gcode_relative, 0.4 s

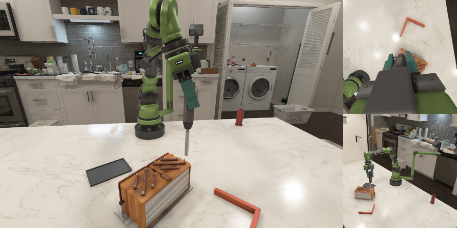R 412 -230 305, 28 20 -94, 57 -82 0, 33. Camera 634 -599 417, -59 74 -33, 78 62 0

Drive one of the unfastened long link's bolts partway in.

G91 G1 X-21.0 Y-21.0 Z0.1 A0.0 B0.0 C-7.8 S0.5
